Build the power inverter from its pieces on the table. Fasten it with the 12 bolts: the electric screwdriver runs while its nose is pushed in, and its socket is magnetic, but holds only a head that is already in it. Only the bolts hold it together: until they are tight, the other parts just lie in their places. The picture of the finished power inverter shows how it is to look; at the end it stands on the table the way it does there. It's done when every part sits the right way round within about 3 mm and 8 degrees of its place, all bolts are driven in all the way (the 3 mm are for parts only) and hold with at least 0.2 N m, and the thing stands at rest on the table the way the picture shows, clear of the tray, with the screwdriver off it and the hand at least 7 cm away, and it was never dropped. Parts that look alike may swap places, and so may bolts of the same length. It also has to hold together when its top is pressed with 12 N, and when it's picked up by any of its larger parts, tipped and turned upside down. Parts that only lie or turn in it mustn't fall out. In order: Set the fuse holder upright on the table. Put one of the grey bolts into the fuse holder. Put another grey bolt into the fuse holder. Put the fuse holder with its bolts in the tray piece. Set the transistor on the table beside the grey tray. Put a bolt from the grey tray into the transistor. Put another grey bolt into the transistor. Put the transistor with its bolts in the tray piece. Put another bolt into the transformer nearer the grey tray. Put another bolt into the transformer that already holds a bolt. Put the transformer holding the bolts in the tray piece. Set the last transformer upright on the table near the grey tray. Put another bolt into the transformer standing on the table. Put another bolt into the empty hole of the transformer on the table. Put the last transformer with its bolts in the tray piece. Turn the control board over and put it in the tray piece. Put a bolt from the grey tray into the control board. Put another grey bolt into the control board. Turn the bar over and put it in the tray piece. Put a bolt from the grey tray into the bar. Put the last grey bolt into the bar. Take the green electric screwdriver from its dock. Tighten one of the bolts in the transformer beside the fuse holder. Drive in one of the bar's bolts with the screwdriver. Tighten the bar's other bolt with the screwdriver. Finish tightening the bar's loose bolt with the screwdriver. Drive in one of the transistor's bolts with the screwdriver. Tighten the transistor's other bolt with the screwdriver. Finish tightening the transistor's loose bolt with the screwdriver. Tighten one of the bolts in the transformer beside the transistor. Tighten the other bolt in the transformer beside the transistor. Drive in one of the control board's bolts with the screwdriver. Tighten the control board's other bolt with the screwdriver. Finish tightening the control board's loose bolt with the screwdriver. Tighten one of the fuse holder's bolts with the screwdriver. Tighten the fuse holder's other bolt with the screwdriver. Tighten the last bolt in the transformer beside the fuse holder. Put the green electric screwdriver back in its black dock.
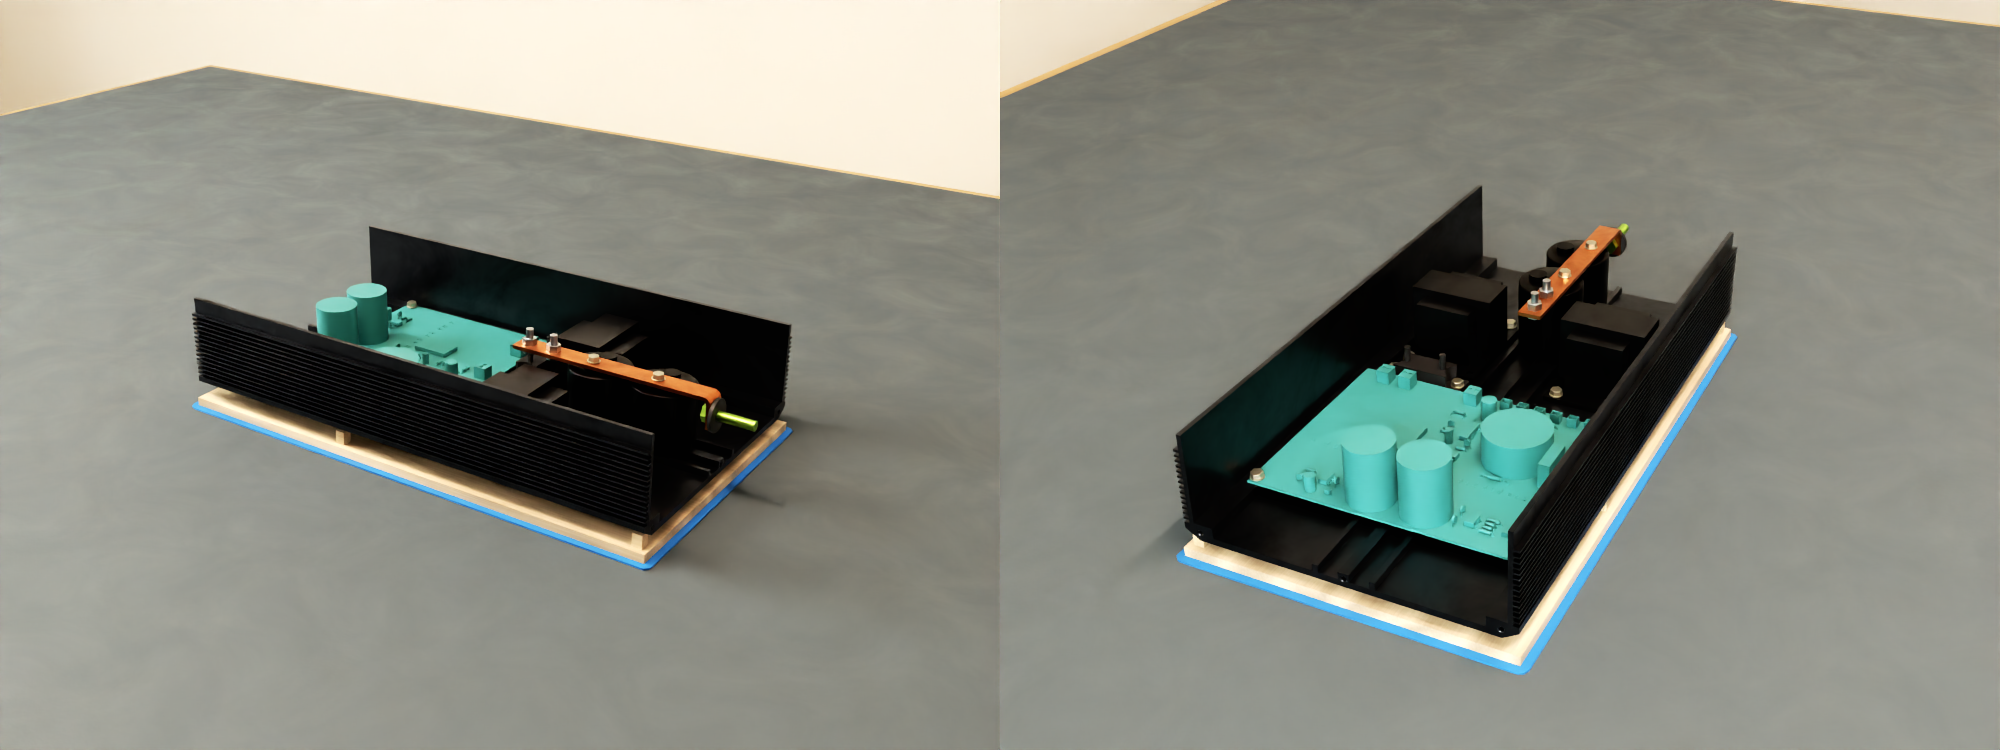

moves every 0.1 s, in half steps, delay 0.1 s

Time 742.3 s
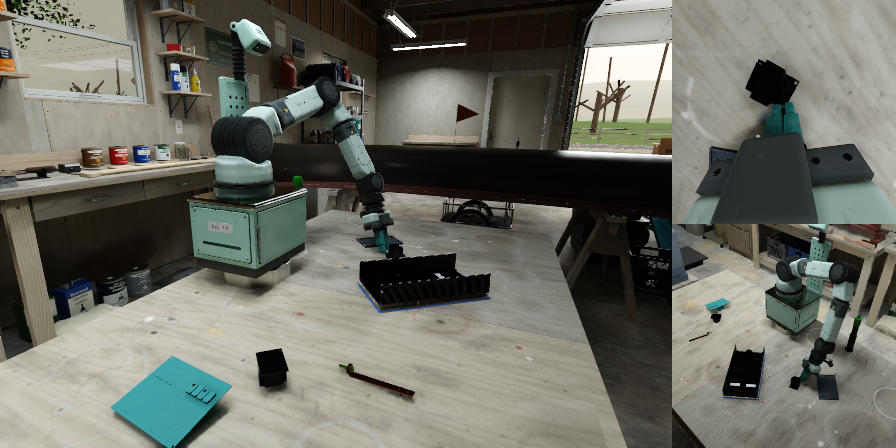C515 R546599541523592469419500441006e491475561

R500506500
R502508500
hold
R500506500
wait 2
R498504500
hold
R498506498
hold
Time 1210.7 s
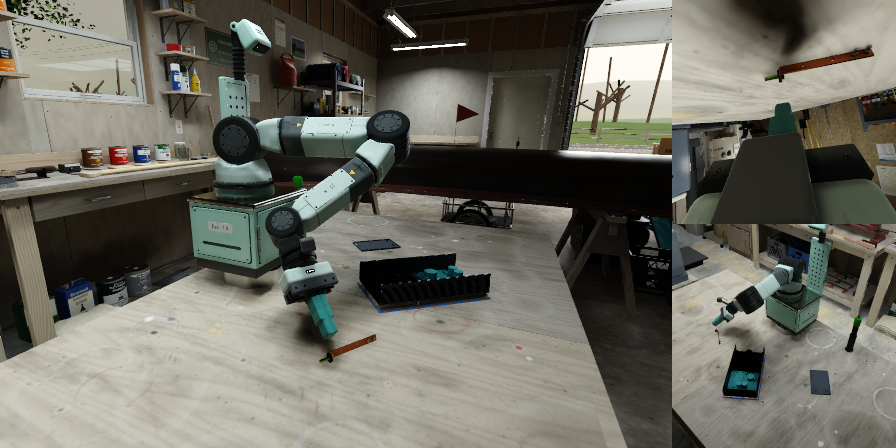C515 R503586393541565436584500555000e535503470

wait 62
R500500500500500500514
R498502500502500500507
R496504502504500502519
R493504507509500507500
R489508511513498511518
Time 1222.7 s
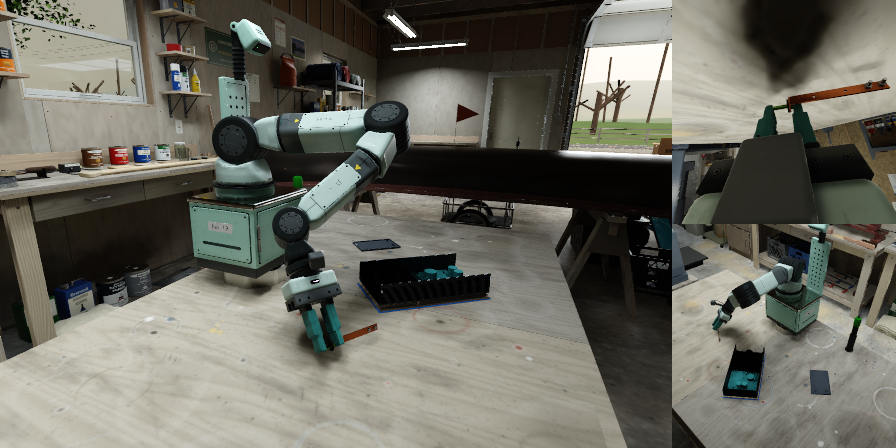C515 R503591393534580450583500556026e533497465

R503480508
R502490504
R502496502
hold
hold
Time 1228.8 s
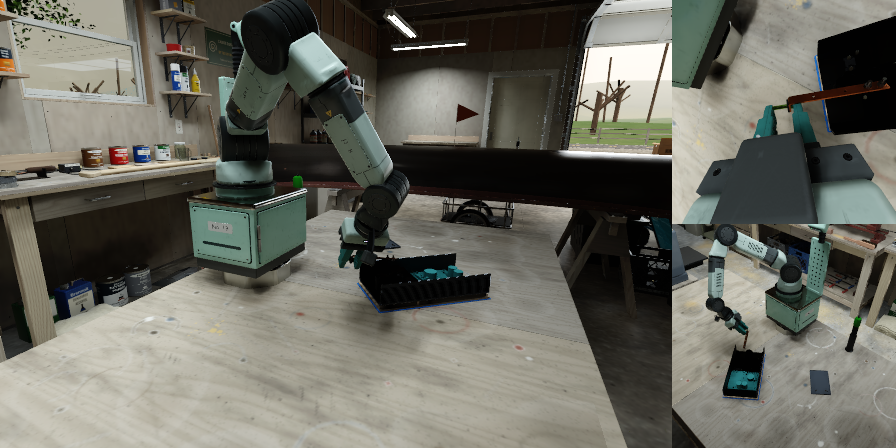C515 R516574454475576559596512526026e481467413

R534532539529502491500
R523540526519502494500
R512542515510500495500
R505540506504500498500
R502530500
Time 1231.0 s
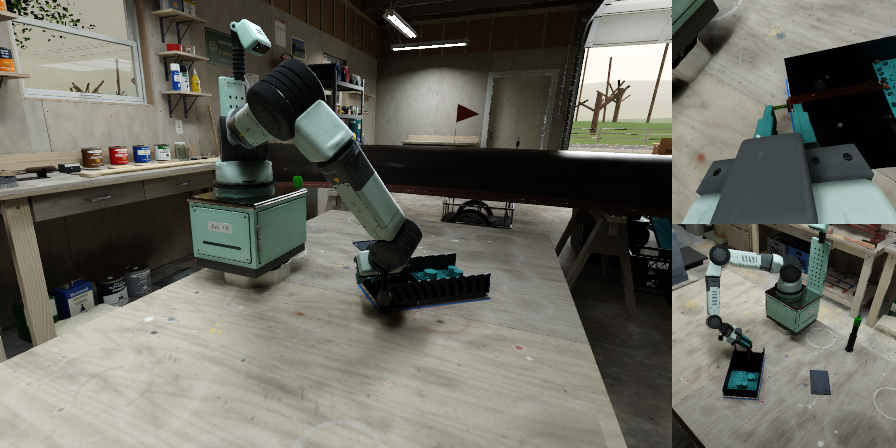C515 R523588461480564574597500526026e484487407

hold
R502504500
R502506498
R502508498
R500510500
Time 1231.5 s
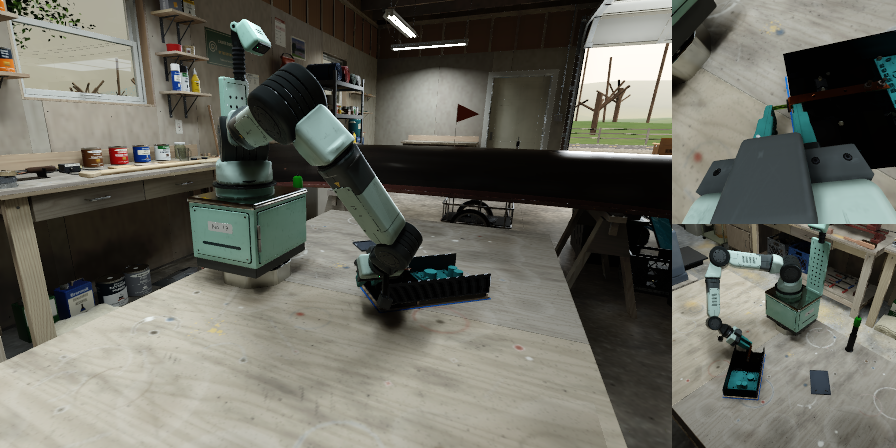C515 R523590460480564574597500526026e485488407

R500508502
R500504500
R500500498
hold
hold
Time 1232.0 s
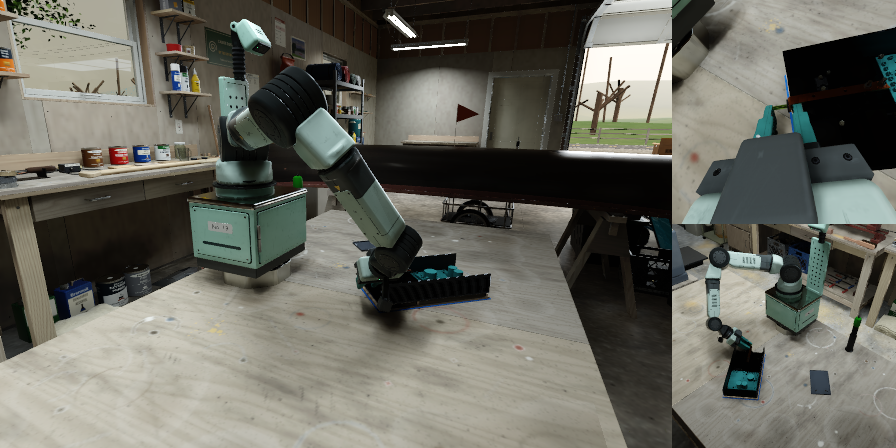C515 R523591460480564574597500526026e485489406

hold
hold
hold
hold
hold
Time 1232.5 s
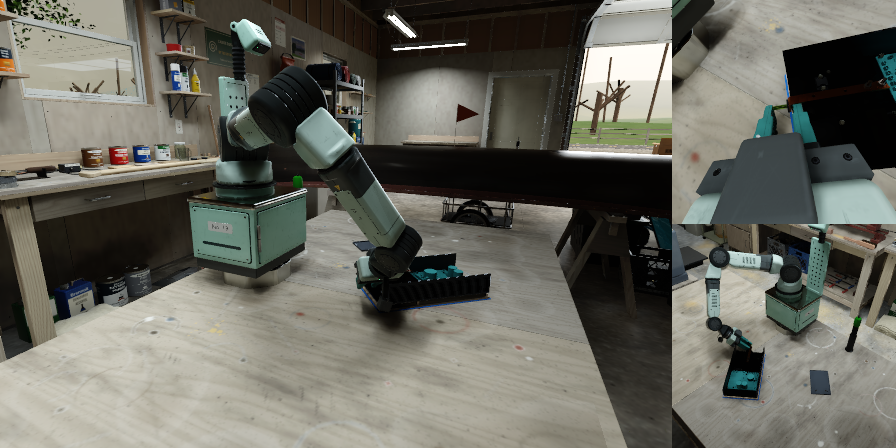C515 R523591460480564574597500526026e485489406

hold
hold
hold
hold
hold
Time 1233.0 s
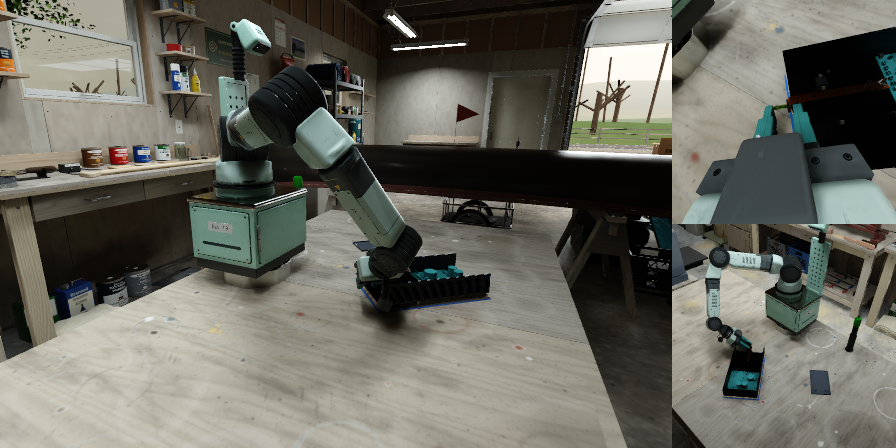C515 R523591460480564574597500526026e485489406

hold
hold
hold
hold
hold
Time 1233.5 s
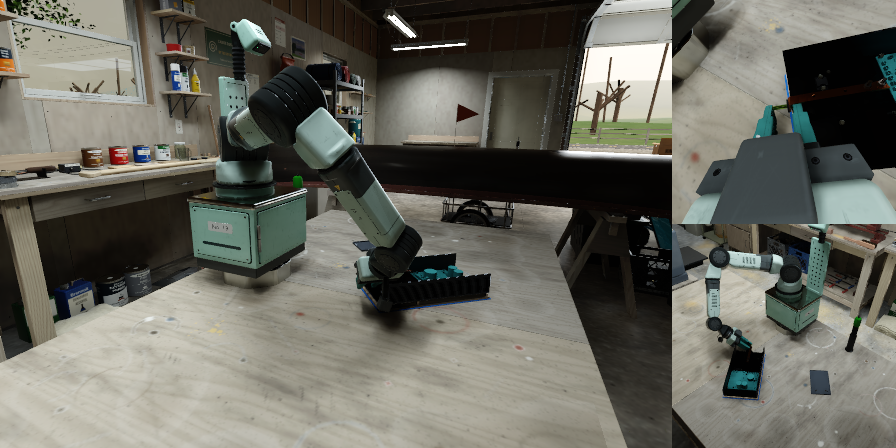C515 R523591460480564574597500526026e485489406

hold
hold
hold
hold
hold
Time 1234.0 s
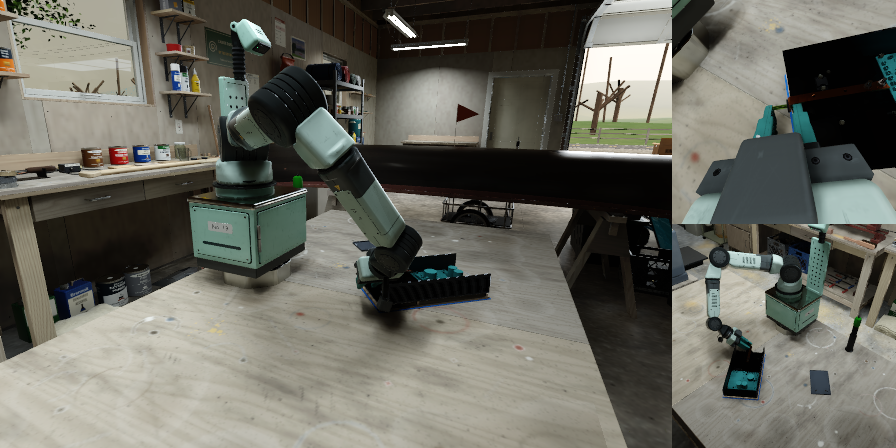C515 R523591460480564574597500526026e485489406

hold
hold
hold
hold
hold
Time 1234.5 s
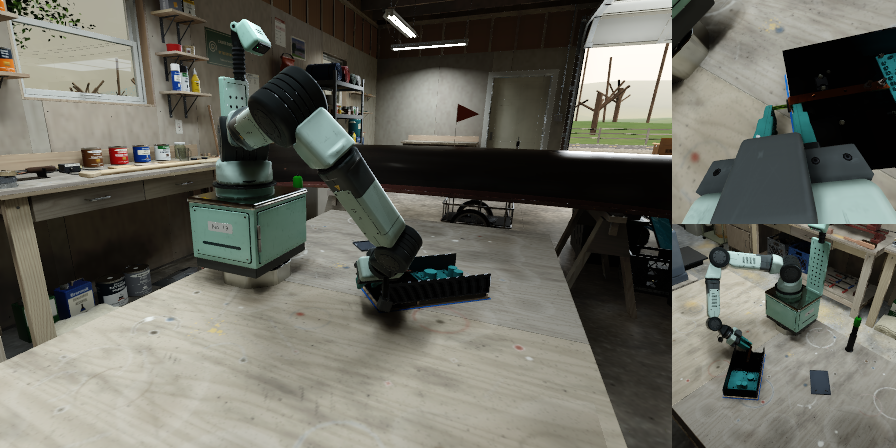C515 R523591460480564574597500526026e485489406

hold
hold
hold
hold
hold
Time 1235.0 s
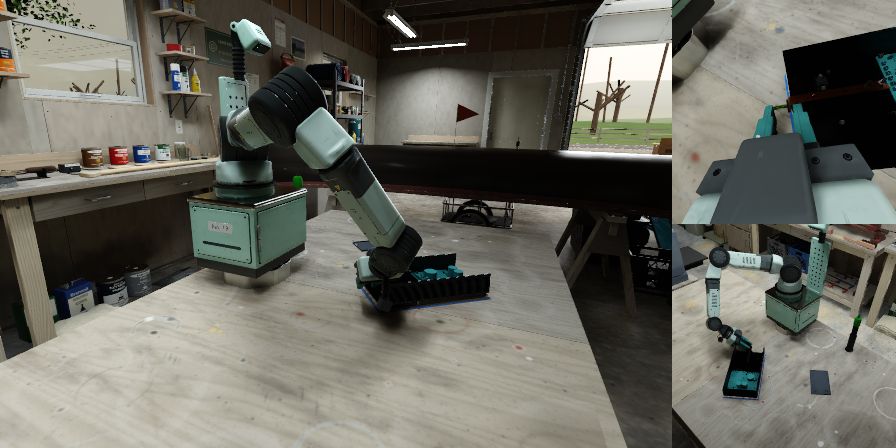C515 R523591460480564574597500526026e485489406

hold
hold
hold
hold
hold
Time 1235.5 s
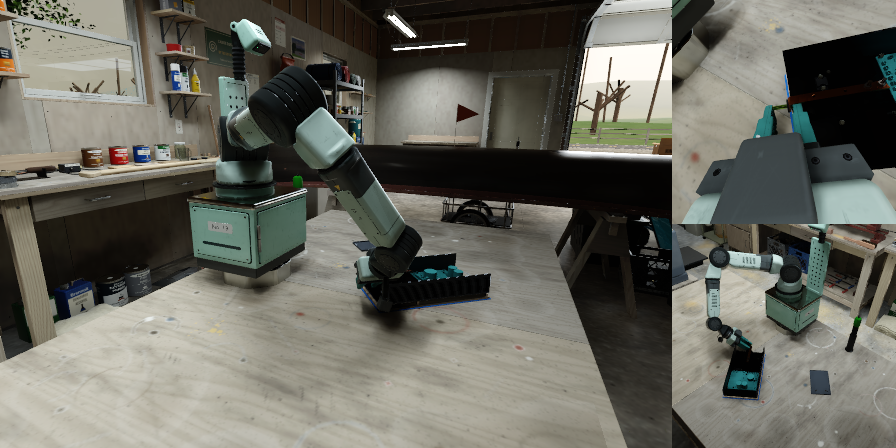C515 R523591460480564574597500526026e485489406

hold
R498498502
hold
R498500502
R498500502
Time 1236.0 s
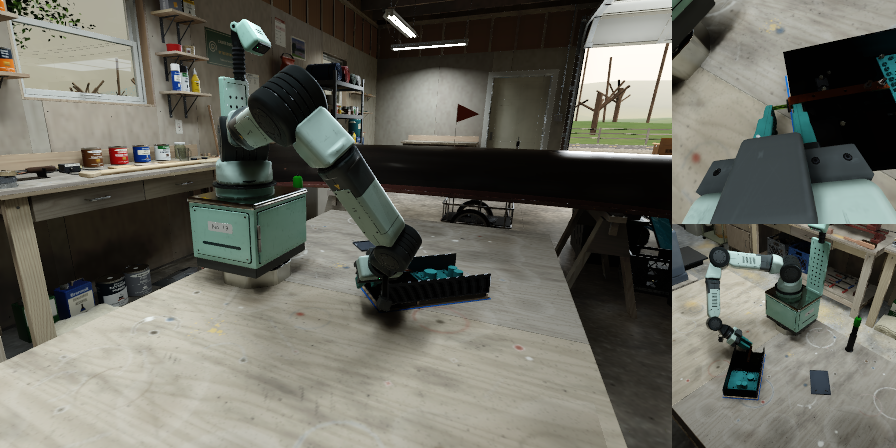C515 R523590460480564574597500526026e485489407

hold
hold
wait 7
R502500500
R502502500
hold
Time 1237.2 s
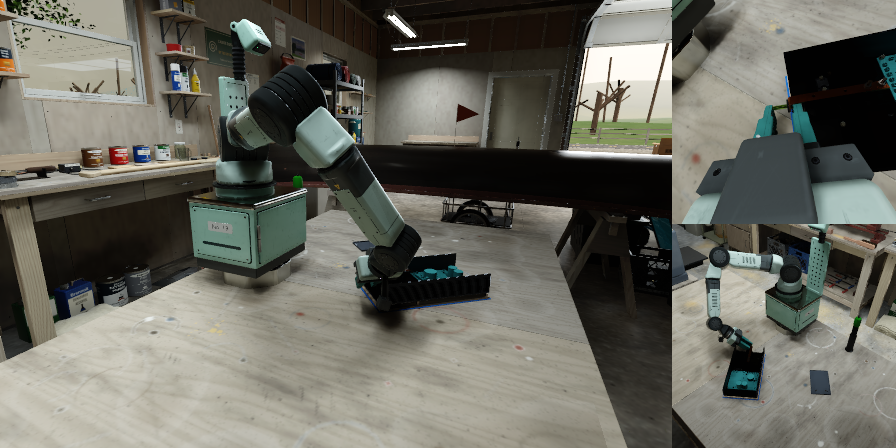C515 R523591461480564574597500526026e485489407

hold
R500502498
hold
R500500500
hold
hold
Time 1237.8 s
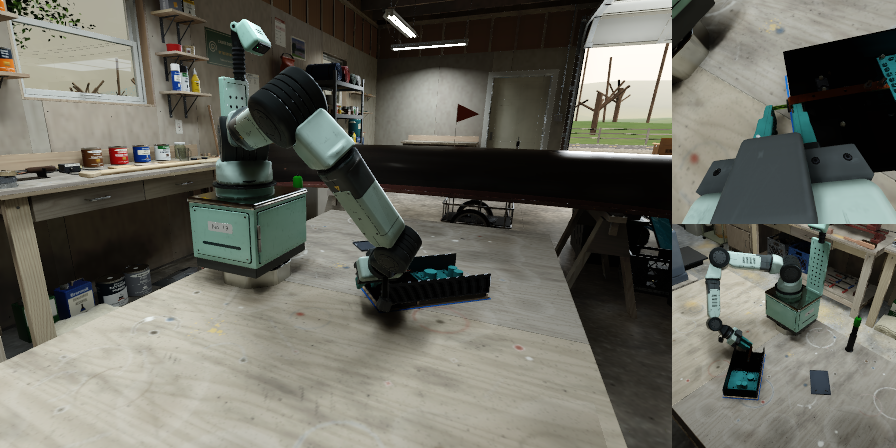C515 R523591461480564574597500526026e485489407

hold
hold
hold
hold
hold
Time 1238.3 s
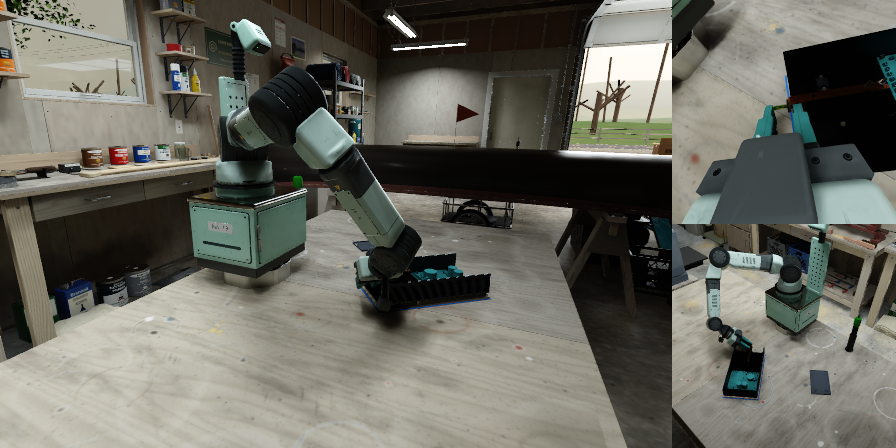C515 R523591461480564574597500526026e485489407

hold
hold
hold
hold
hold
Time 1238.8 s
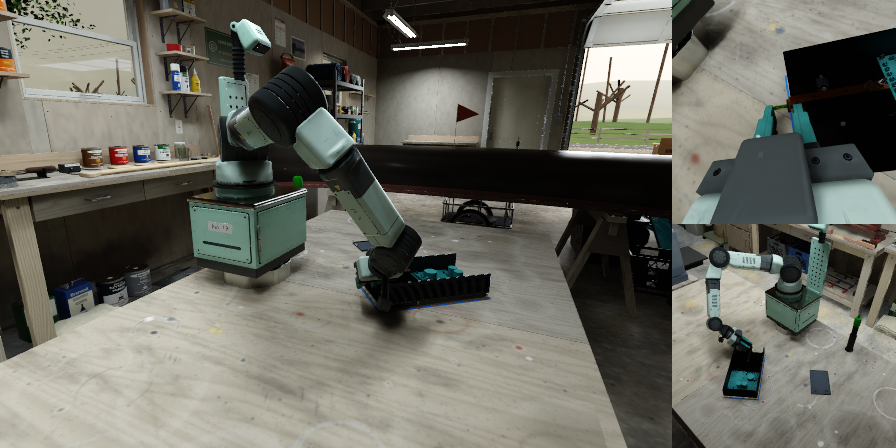C515 R523591461480564574597500526026e485489407

hold
hold
hold
hold
hold
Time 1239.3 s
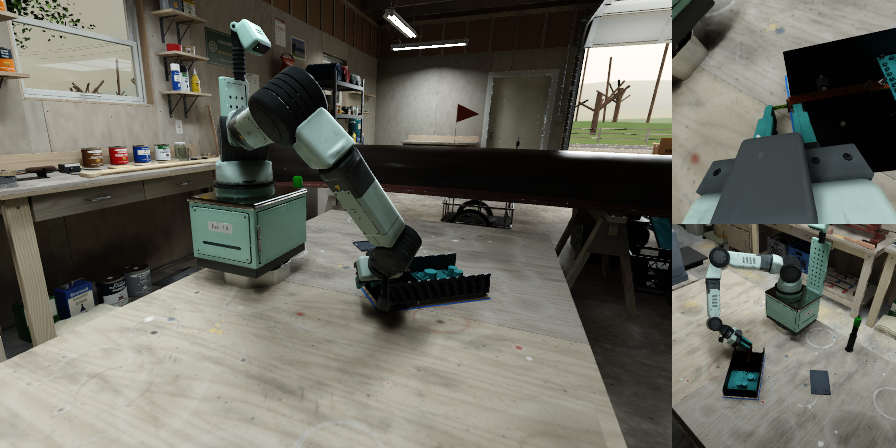C515 R523591461480564574597500526026e485489407

hold
hold
hold
hold
hold
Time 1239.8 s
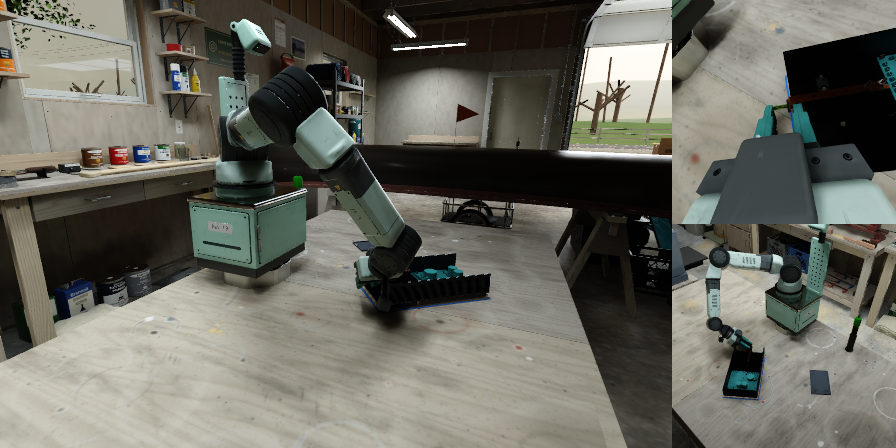C515 R523591461480564574597500526026e485489407

hold
hold
hold
hold
hold
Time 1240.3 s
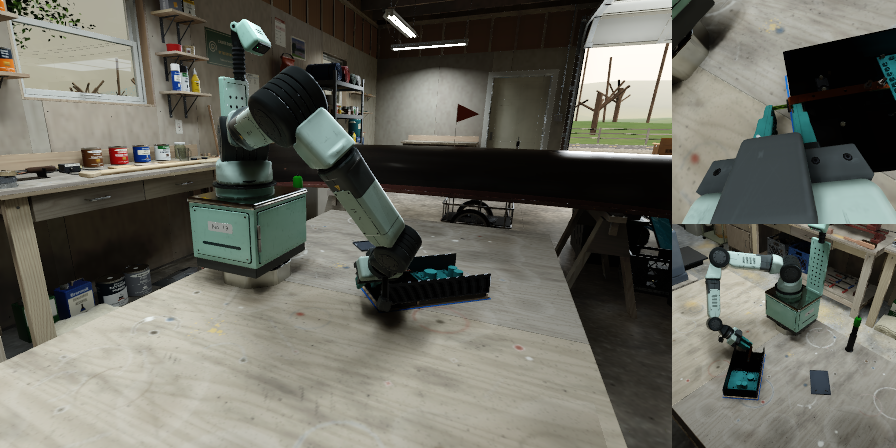C515 R523591461480564574597500526026e485489407

hold
hold
R500500500500500500515
R500500500498500500506
hold
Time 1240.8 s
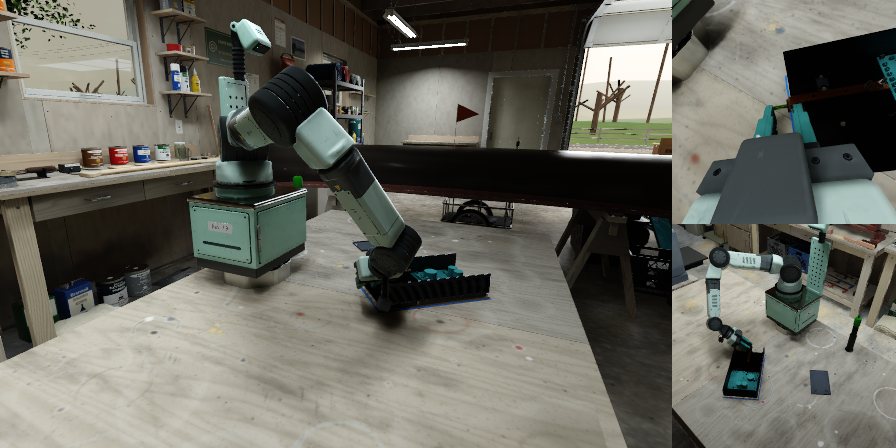C515 R523591461480565574597500526030e485489407

R500500500500500500500
hold
hold
hold
hold
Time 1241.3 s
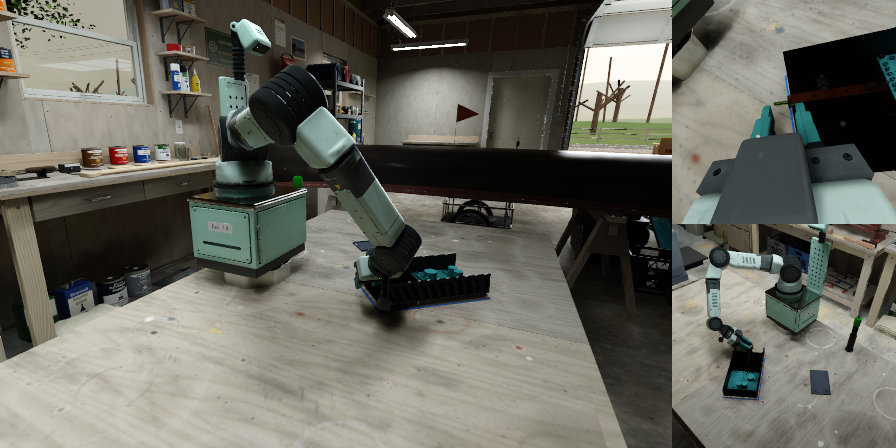C515 R523591461480565574597500526032e485489407

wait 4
R500500498
R502502498
hold
R500502500
R500502498
hold
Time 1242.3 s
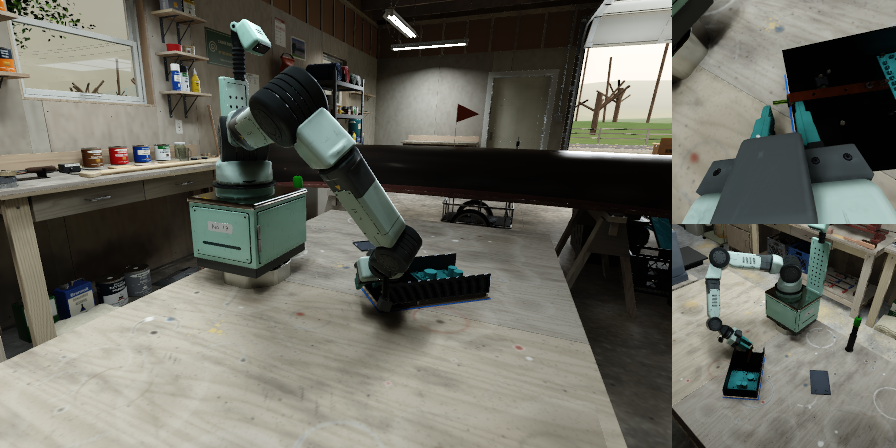C515 R523591460480565574597500526032e485489407

R500498496
R501494494
R503490490
R504486485
R506482481
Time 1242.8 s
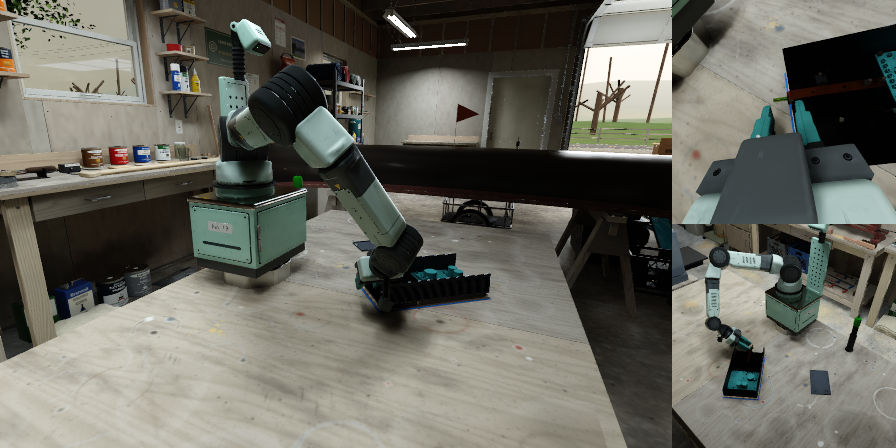C515 R523590458480565574597500526032e484488406

R508478481
R506476481
R504480481
R503486488
R503492492
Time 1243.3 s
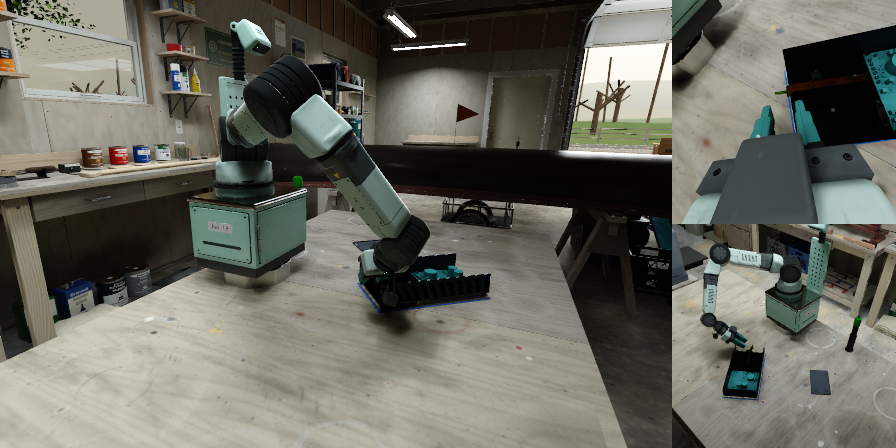C515 R525584453480565573597500526032e483485406

R501496494
hold
hold
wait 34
R502496500
R502492502498502502503
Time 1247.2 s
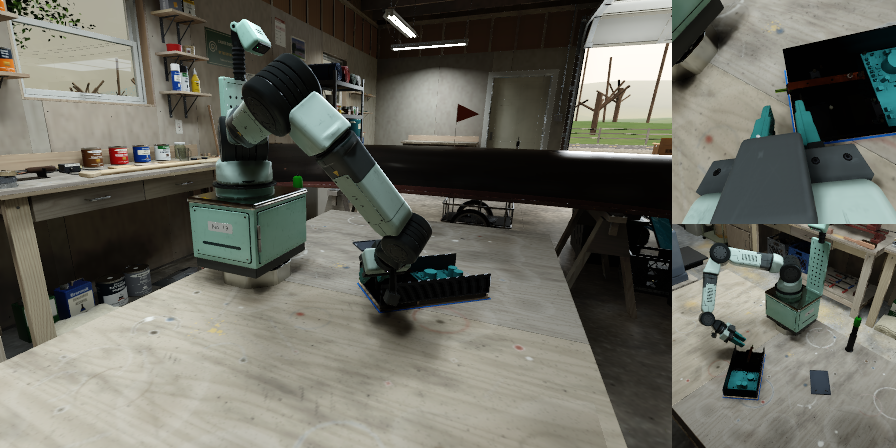C515 R525583452480565574597500526032e482485407

R506488503493508507500
R511484507487512509497
R513484511479518514500
R518484514474524519492
R522488516472530521500
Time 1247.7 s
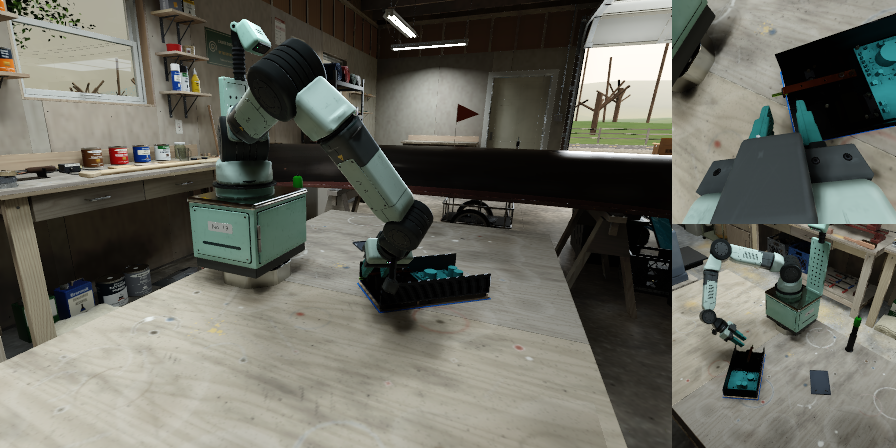C515 R528580454482572567598512514027e487474412

R524492518468536522500
R524492518466538520500
R524490518468540518495
R526490519468542518500
R526490521467542516500
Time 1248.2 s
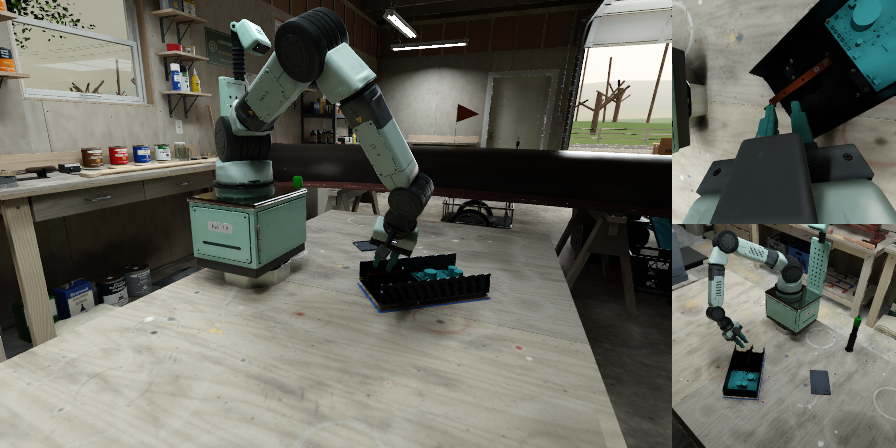C515 R534577458487585551594528478022e494461424

R524490521469544513500
R524490520471544511496
R526490517471544509500
R526488513470546505500
R526488515470546503500
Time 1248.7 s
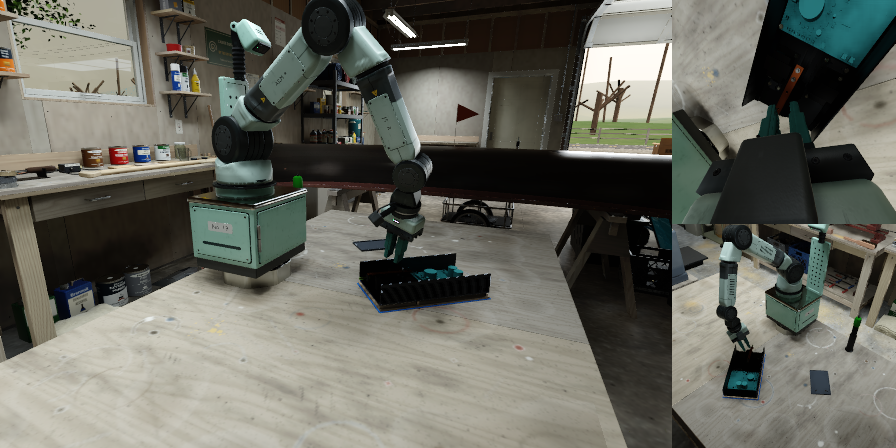C515 R542574464493596527568524431018e505447451

R524490516472546503497
R522496518474544501500
R520500514478538498500
R517504512482532498500
R513508509488524497500
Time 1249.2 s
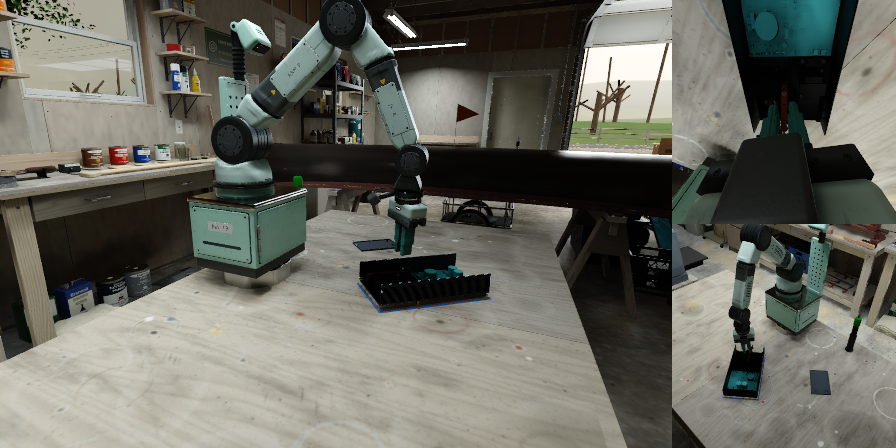C515 R548573468499600505535505406015e510443473

R506510503492514499500
R502510500496506498500
R500506500
hold
hold
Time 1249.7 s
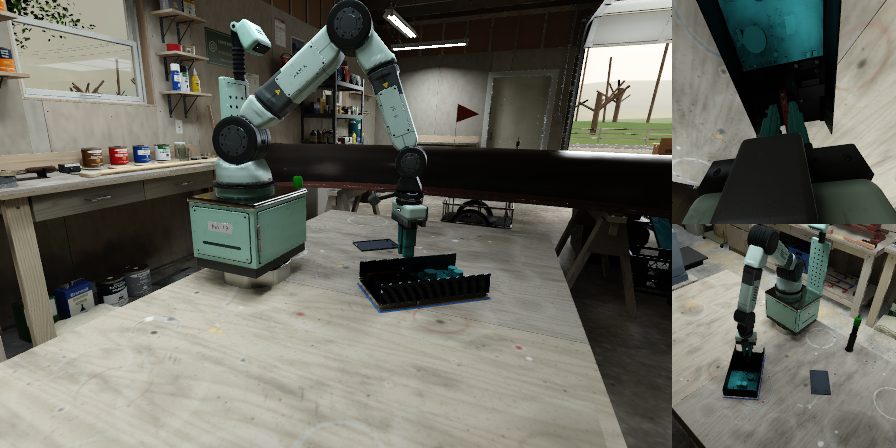C515 R549575469500600500526500404015e512444477

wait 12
R500502500
R500508500500502500500
R500516502
R502526502500502500500
R502534500500504500500
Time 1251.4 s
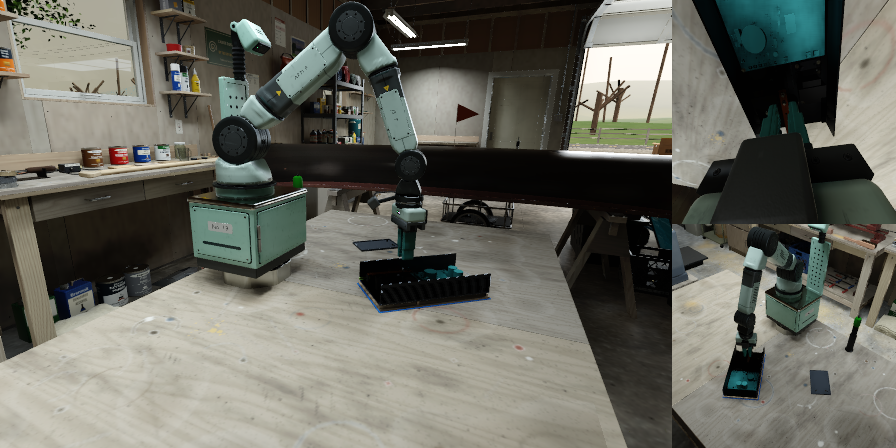C515 R549579469500600500525500403015e514446477

R502536500
R502532500500502500500
R500522500500502500500
R500512500
hold
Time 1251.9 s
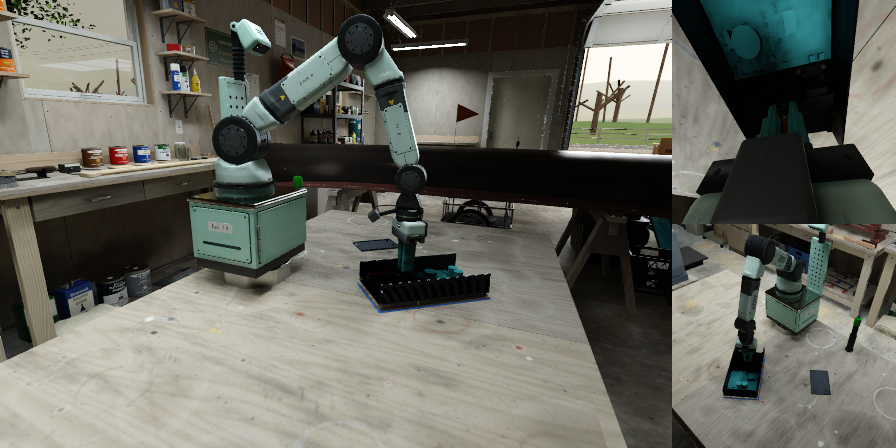C515 R549586469500600500523500403015e518452476

hold
R500500500500500500485
hold
hold
hold
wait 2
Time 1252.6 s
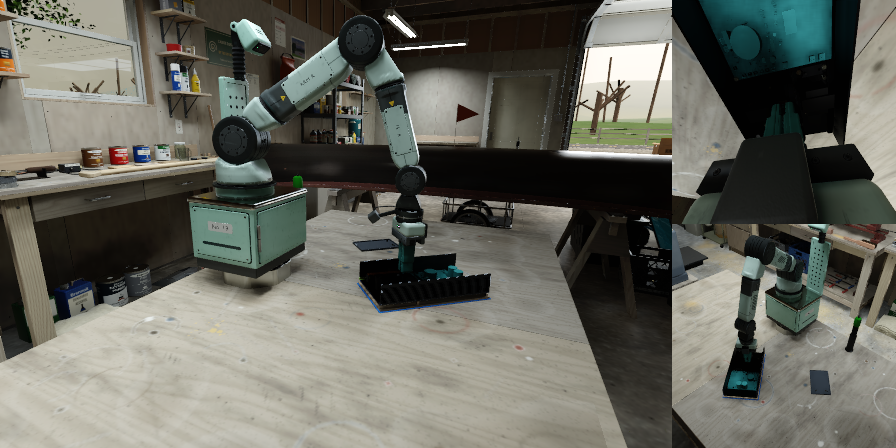C515 R549586469500600500523500403006e518452476

hold
hold
hold
hold
hold
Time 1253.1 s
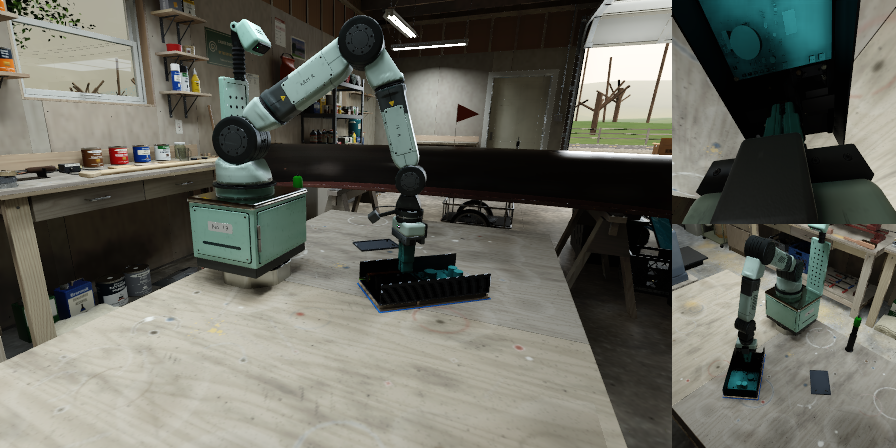C515 R549586469500600500523500403006e518452476

hold
hold
hold
hold
hold
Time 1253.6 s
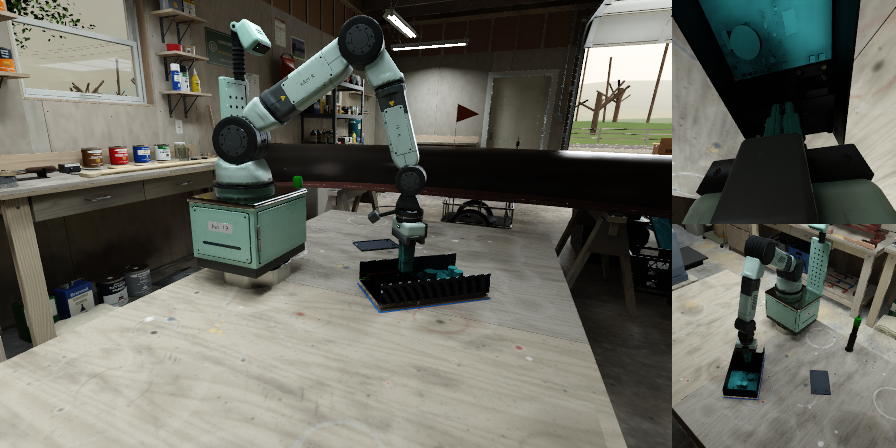C515 R549586469500600500523500403006e518452476

hold
hold
hold
hold
hold
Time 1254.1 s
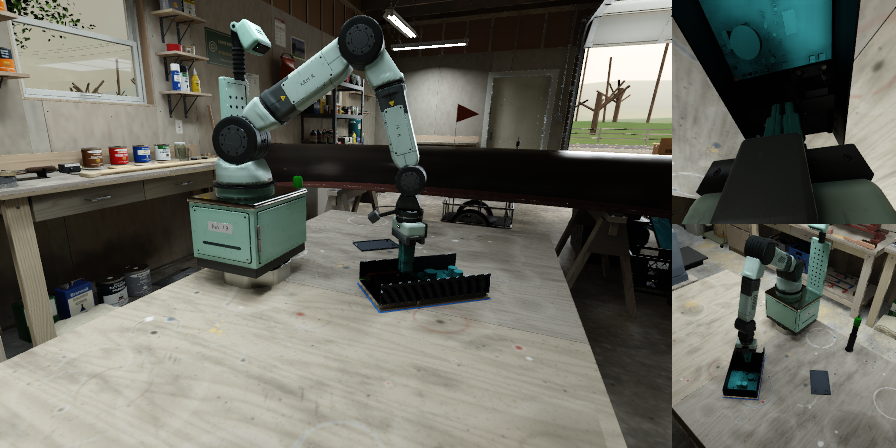C515 R549586469500600500523500403006e518452476

hold
hold
hold
R502500502500498500500
R504500502500496500500
